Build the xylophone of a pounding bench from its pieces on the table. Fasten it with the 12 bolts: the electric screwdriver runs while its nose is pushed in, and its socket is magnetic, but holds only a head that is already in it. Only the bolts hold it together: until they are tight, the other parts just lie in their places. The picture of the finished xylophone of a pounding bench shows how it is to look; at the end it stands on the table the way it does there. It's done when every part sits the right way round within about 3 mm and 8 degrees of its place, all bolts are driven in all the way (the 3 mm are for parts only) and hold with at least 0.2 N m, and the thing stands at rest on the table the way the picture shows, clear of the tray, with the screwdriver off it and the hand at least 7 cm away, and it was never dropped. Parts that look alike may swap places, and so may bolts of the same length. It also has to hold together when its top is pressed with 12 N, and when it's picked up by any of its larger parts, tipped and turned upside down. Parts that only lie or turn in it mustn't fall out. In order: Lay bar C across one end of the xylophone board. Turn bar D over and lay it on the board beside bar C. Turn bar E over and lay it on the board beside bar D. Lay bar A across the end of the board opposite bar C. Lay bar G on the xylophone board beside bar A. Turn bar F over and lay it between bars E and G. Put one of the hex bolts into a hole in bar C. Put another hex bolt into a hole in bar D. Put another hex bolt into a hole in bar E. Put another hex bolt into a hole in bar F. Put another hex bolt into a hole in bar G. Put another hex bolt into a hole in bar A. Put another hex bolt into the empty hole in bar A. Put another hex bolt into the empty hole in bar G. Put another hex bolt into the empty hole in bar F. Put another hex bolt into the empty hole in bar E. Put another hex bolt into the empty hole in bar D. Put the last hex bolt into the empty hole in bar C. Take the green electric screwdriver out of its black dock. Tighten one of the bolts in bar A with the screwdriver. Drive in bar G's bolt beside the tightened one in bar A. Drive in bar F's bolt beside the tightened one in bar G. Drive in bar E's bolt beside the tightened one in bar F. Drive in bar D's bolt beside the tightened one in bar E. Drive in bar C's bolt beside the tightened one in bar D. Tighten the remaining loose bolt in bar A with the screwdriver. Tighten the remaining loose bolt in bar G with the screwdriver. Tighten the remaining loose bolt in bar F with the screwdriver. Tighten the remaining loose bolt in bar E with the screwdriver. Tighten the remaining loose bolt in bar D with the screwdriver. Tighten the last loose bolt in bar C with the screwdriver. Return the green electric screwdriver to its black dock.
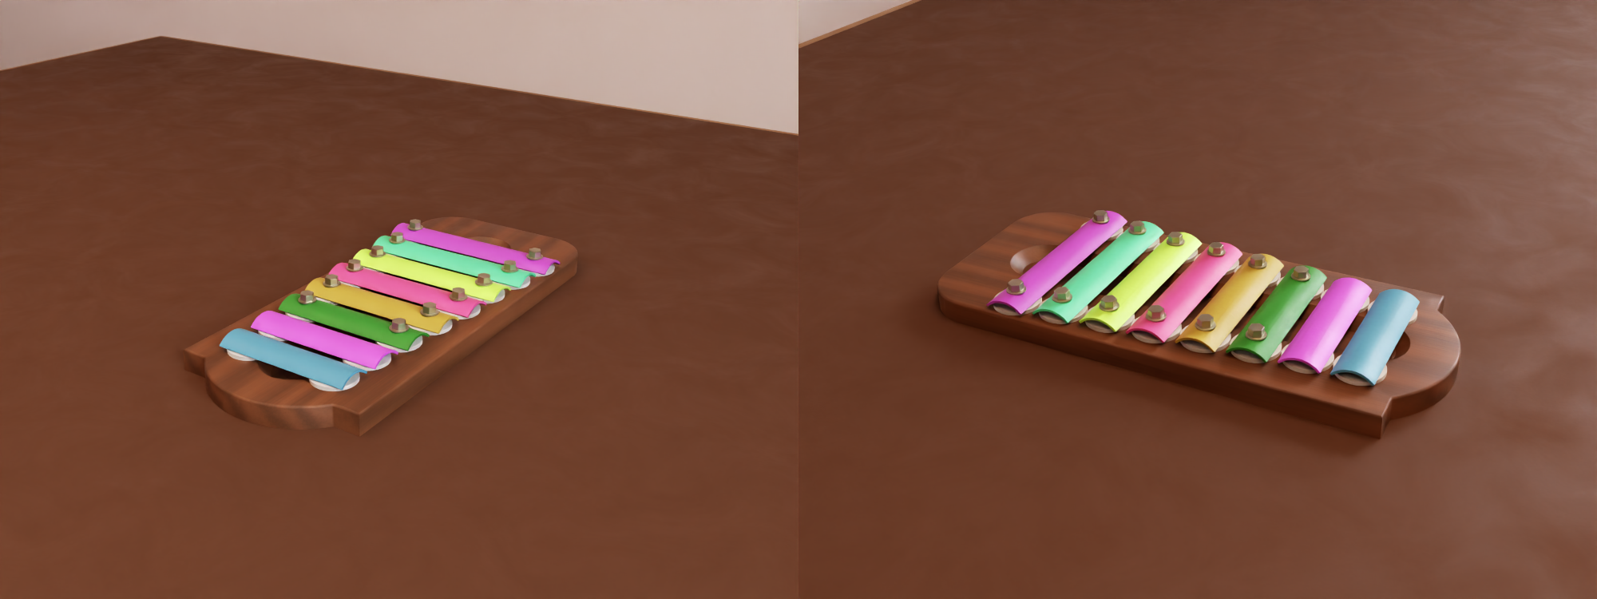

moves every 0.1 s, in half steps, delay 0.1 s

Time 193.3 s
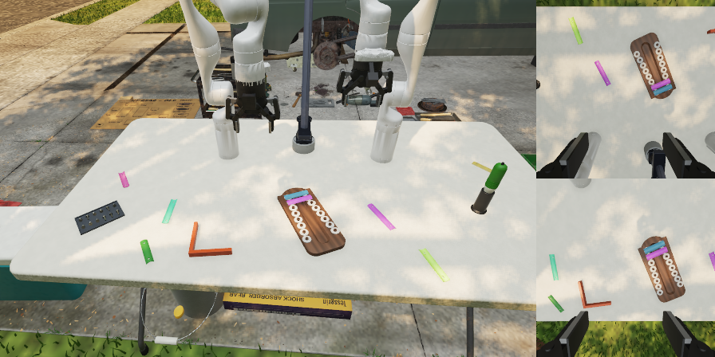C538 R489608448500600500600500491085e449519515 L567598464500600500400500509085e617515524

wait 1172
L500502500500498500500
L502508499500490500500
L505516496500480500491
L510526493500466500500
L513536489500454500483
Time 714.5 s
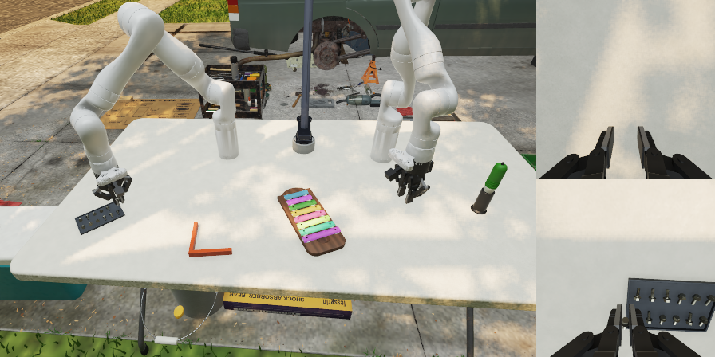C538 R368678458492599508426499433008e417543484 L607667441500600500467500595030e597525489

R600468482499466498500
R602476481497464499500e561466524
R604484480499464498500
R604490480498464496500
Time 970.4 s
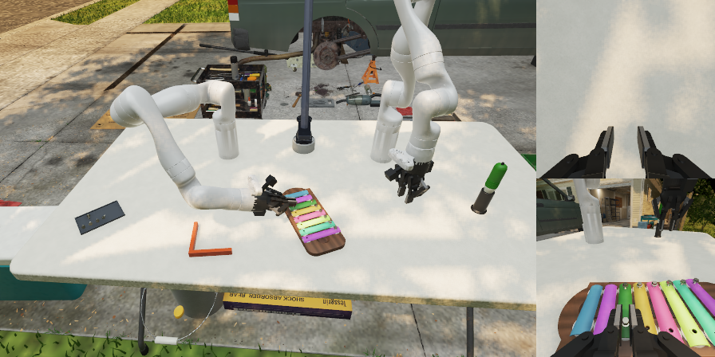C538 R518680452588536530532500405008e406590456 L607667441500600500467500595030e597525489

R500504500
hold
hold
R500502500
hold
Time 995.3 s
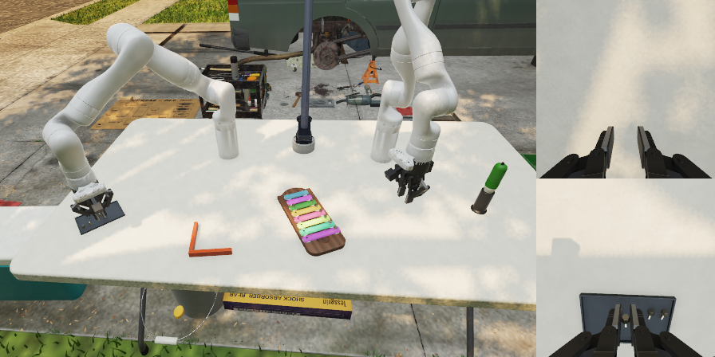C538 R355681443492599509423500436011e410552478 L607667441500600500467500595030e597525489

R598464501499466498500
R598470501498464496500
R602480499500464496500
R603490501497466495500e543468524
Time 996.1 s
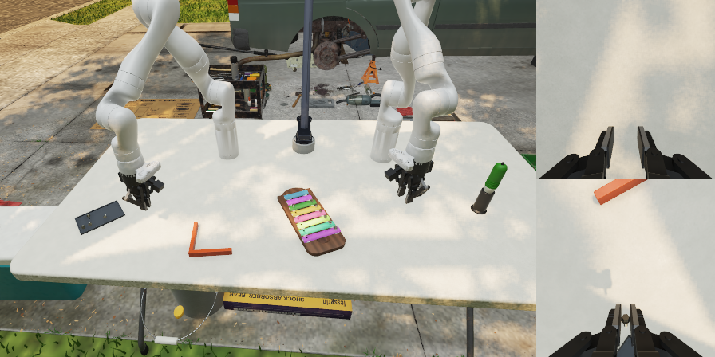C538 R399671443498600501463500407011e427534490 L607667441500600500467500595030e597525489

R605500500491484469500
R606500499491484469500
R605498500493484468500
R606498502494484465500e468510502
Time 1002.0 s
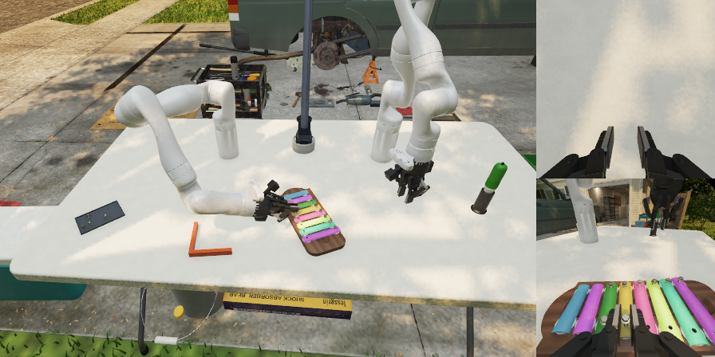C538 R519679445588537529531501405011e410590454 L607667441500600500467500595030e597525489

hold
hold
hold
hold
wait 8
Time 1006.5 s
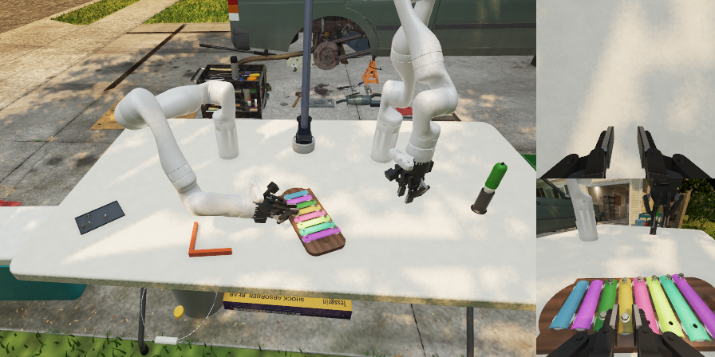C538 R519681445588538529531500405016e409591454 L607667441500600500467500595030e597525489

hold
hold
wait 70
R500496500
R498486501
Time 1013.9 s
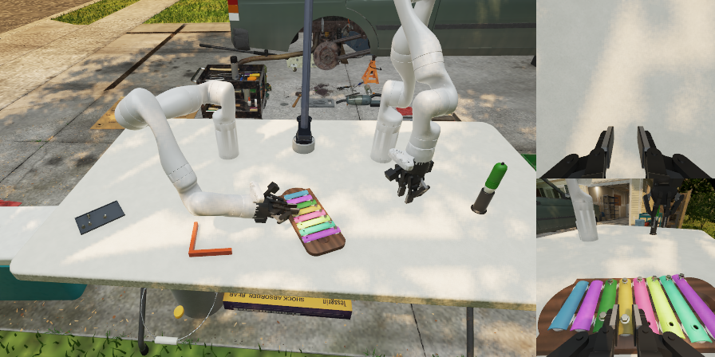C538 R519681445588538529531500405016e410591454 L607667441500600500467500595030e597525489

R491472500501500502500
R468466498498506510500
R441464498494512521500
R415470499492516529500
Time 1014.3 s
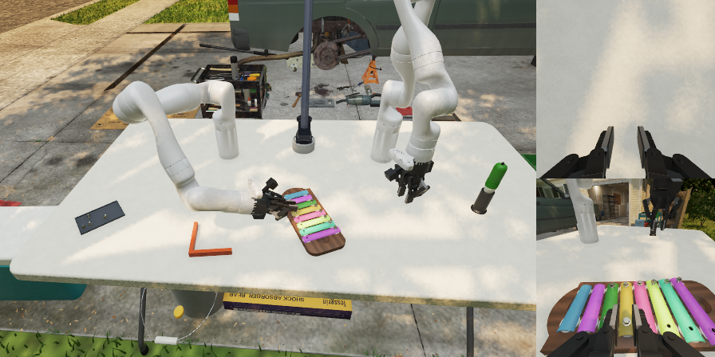C538 R518677445588539529531501405016e409585457 L607667441500600500467500595030e597525489

R402476501492518533500
R394482498493520535500
R394484498495520536500
R393490499495520536500e530402574
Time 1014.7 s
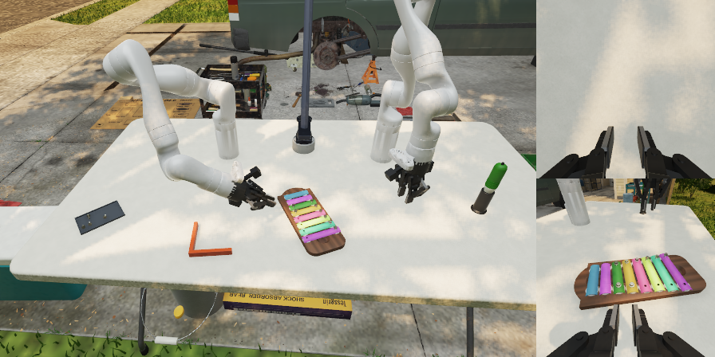C538 R497671445579560514517501401016e406561472 L607667441500600500467500595030e597525489

R393494499498520537503
R391498500498520537503
R391500500501520538503
R391502500501520538497
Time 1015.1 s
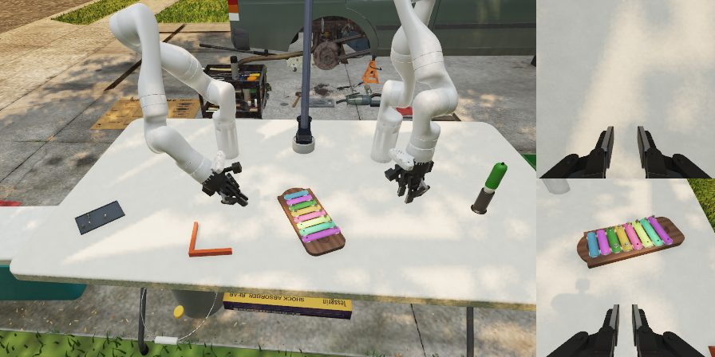C538 R474670445562578502502501400018e412543487 L607667441500600500467500595030e597525489

R394500501502520537500
R391502500503520538500
R392502502505520538500
R392502502508520539500
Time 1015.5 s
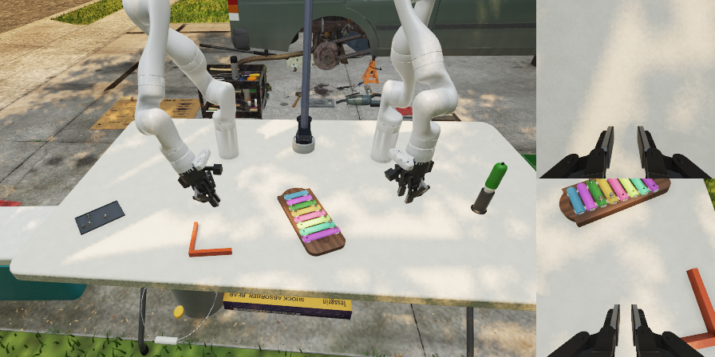C538 R451670445539592495486501401015e421533495 L607667441500600500467500595030e597525490

R391502500510520538500
R394500501509520536500
R392500502510522535500e548500481
R391502500511524530500
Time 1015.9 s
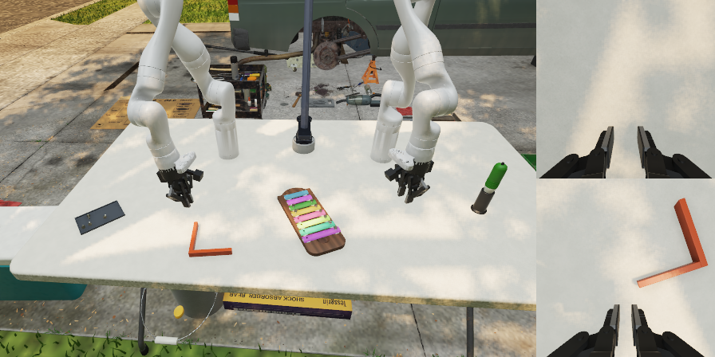C538 R428670446514599496471501404015e430530496 L607667441500600500467500595030e597525490

R393502499511528526500
R392504502509532518500
R397502499506536513500
R391504500504540509500
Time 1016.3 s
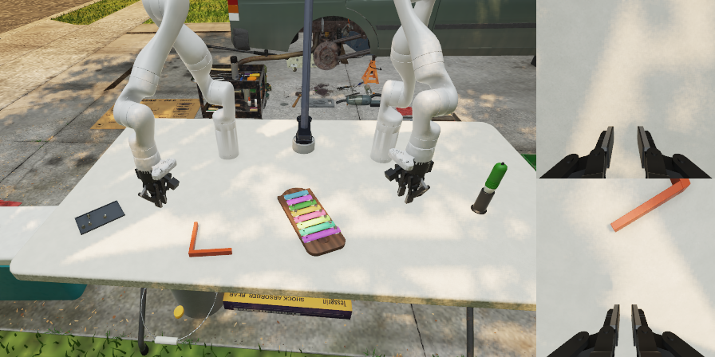C538 R408670446498600501455500411015e433532491 L607667441500600500467500595030e597525490

R394506498505542506500
R394512501504542505500
R398518501504542503500e456544461
R396524502502542504500
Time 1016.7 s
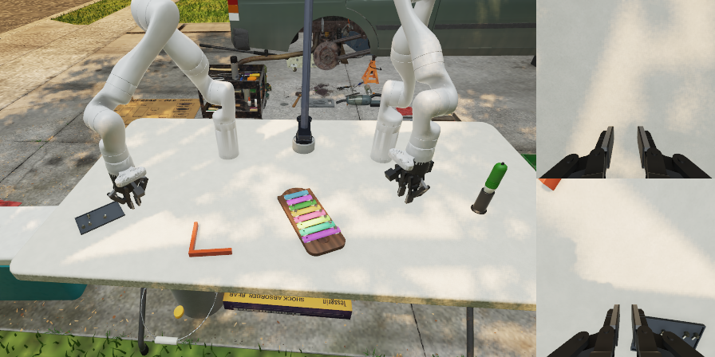C538 R386671446494600506431500428015e426539485 L607667441500600500467500595030e597525490

R400528500502540504500
R409530500503538501500
R422528500503532501500
R443522501501522502500
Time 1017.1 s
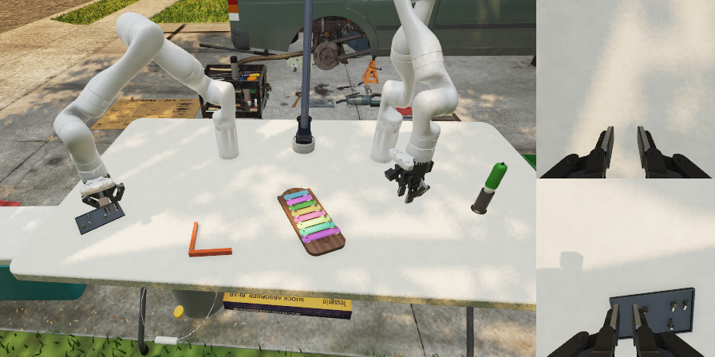C538 R365676446494599510412500452015e415550477 L607667441500600500467500595030e597525490

R464514500501514502500
R483506502
R496502500498502501500
hold
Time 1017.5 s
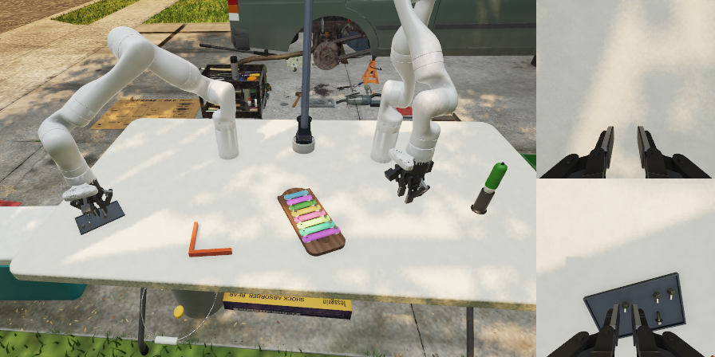C538 R354680446496599512406501466015e409556475 L607667441500600500467500595030e597525489

hold
hold
R500500500
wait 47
R500506500
R502514499
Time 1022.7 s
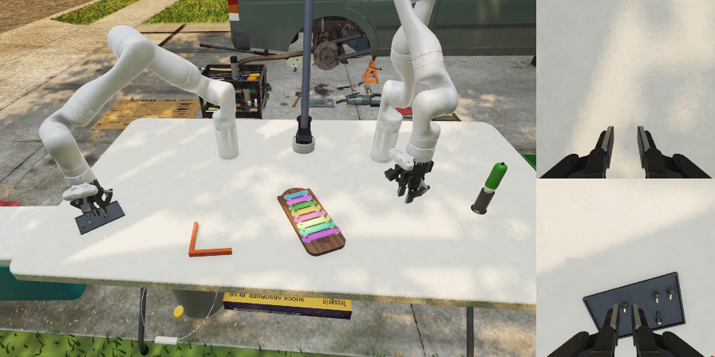C538 R354680446496599511406500466015e409555475 L607667441500600500467500595030e597525489

R503522501502498499500
R503520501
R500516500500498500500
R500512500
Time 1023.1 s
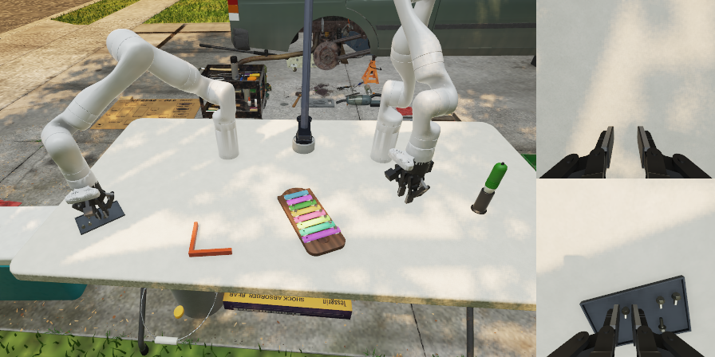C538 R354683446496599512406500465015e408557474 L607667441500600500467500595030e597525489

R501508502
R500506500
R500506500
R500508500
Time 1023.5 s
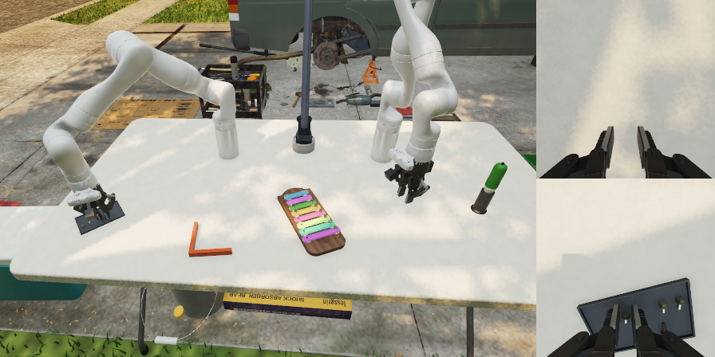C538 R354686447496599512406500465015e408558473 L607667441500600500467500595030e597525489

R500506500
R500506500
R500504500
hold
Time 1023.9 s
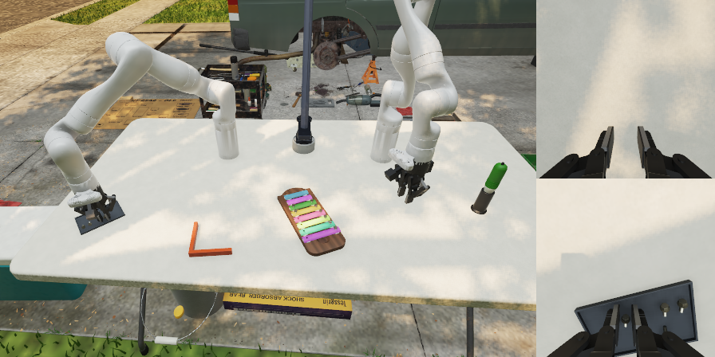C538 R354687447496599512406500465015e407559473 L607667441500600500467500595030e597525489

R500502500500500500492
hold
hold
hold
hold
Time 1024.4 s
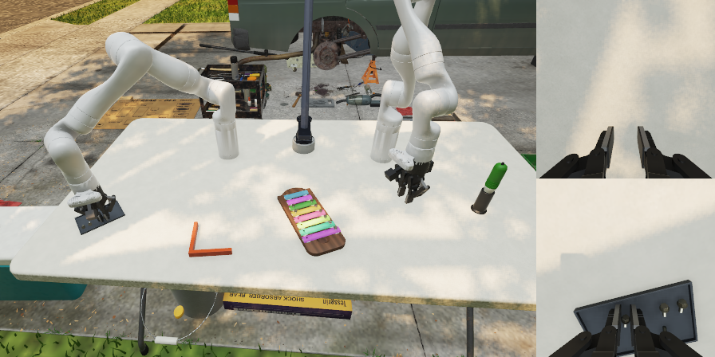C538 R354687446496599512406500465011e407559473 L607667441500600500467500595030e597525489

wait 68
R500494500
R500482500
R514466497498494501500
R536454496498484501500
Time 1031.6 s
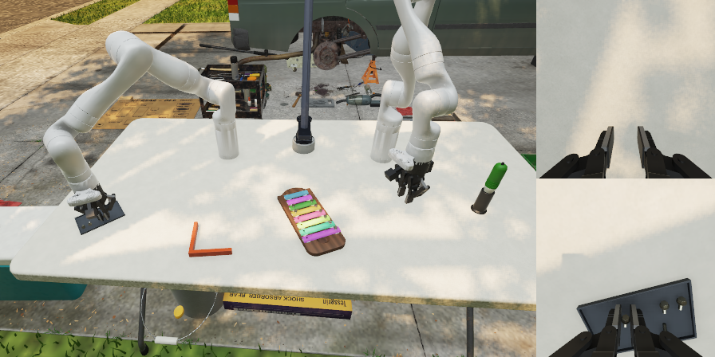C538 R354685447496599512407500464011e408558473 L607667441500600500467500595030e597525489

R564456495499474498500e554448518
R582460495497466499500
R594464496497462499500
R599468494497460499500
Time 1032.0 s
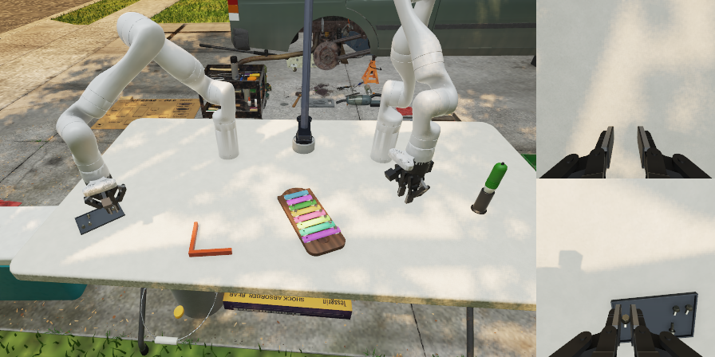C538 R366677446494599509414500449011e417548478 L607667441500600500467500595030e597525489

R601472493499460498500
R600480495500460496500
R602488494498460496500
R602494494498458496500
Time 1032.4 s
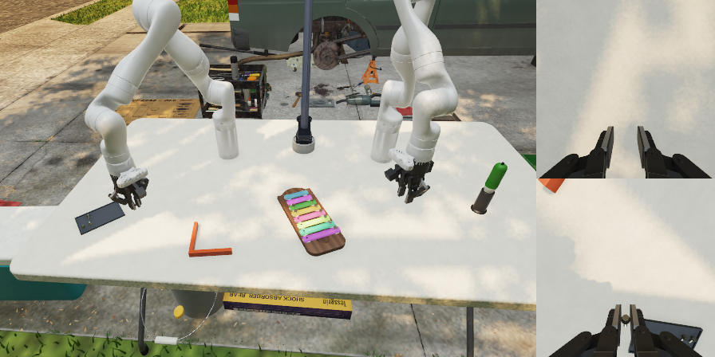C538 R389671445493600506435500424011e428538485 L607667441500600500467500595030e597525489

R606496493496460493500
R604496494495464489500
R604498494492468484500
R604500494492472479500e499488521
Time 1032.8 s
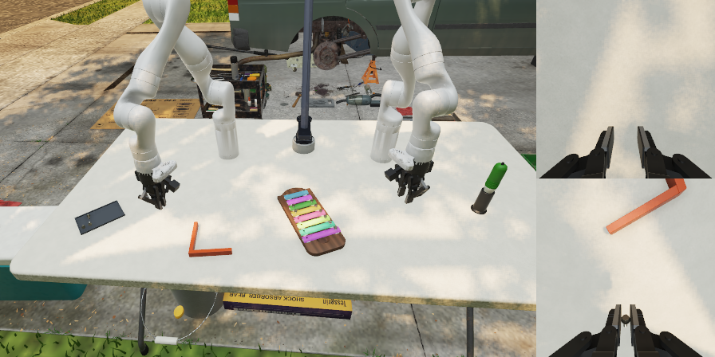C538 R411670443498600501459500409011e435532490 L607667441500600500467500595030e597525489

R604502494491476473500
R606498493491478469500
R604498494491480464500
R606498494493480463500
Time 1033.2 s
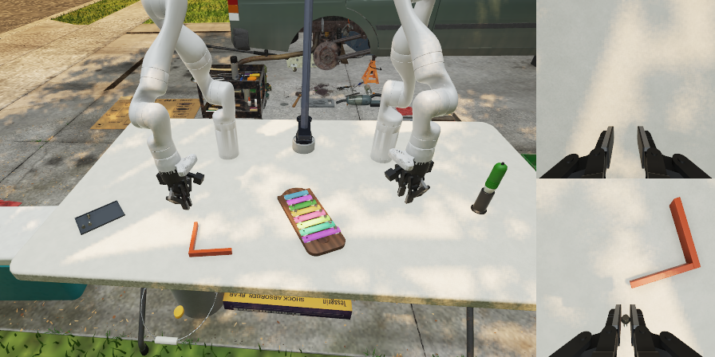C538 R434670442516599496476500403011e433531494 L607667441500600500467500595030e597525489

R606502494493480463500
R607500492495482462500
R606500493497482462500e448536472
R605498491497482462500
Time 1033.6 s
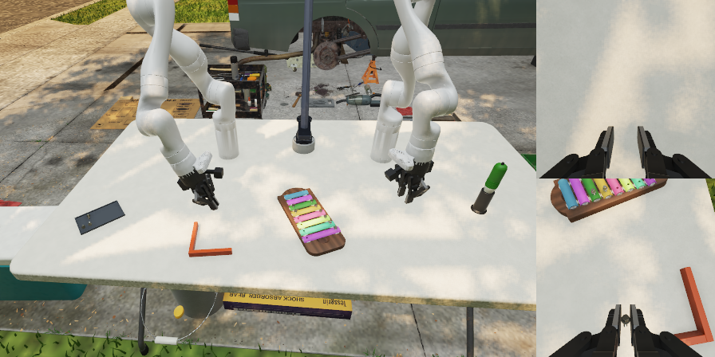C538 R456670441541591496490500400011e423534493 L607667441500600500467500595030e597525489

R606500493498482461500
R606500493500482460500
R603500492501482462500
R604500494502482463500e467576438
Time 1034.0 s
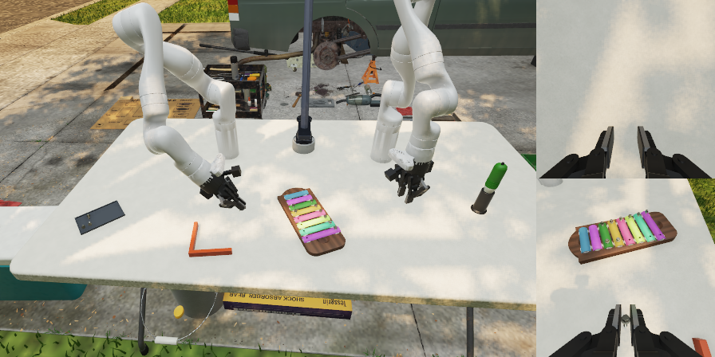C538 R478670439564577503505500400011e414544484 L607667441500600500467500595030e597525489

R605504495504482462500
R606506497506480462500
R605510495507480463500
R604510494507482465500
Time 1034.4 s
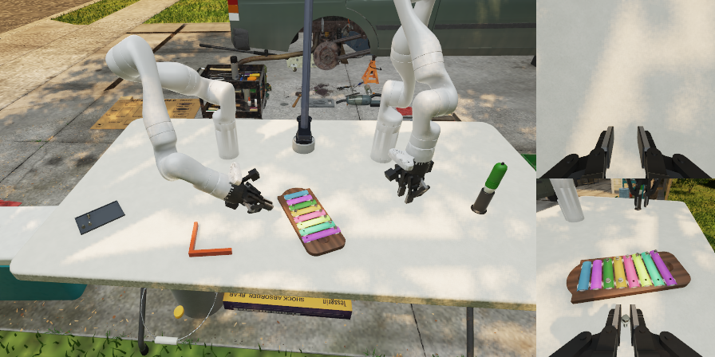C538 R500670438580558516519500402011e409561470 L607667441500600500467500595030e597525490

R596516495508484467500e519608430
R581522496508486471500
R555526498506490479500
R527530500
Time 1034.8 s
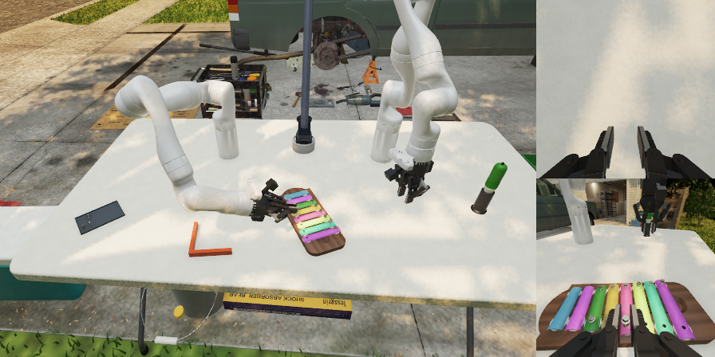C538 R519674437588538528531500405011e412583456 L607667441500600500467500595030e597525490

R506524499
R500514500
hold
hold
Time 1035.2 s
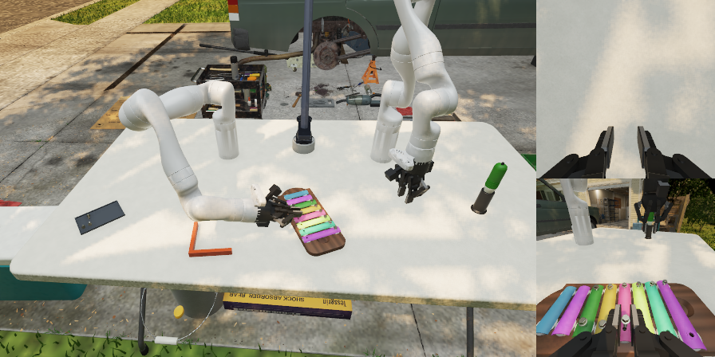C538 R521678438589536529531500405011e413591453 L607667441500600500467500595030e597525489

hold
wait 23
R500502500
R499504503497500499500
hold
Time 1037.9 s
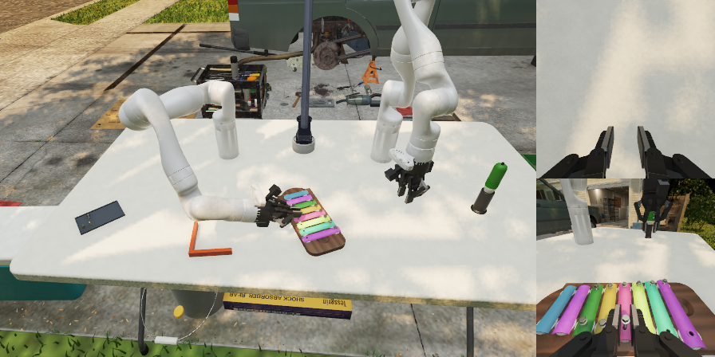C538 R521678438588536529531500405011e413591453 L607667441500600500467500595030e597525489

R499502503
R500502500
hold
R500502500
